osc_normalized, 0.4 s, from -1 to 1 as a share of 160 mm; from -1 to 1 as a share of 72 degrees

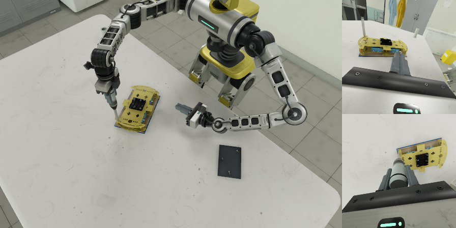R 583 -59 974, 1 -1 -100, -84 -55 0, 35. L 348 90 855, 26 -96 -9, -97 -26 0, 3. Base. Camera 858 651 1822, -38 -46 -80, -76 65 -1

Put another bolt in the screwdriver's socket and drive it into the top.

[-0.003, -0.003, 0.025, 0.000, 0.000, 0.000, 0.55, 0.000, 0.000, 0.000, 0.000, 0.000, 0.000, 0.90, 0.000, 0.000, 0.000]
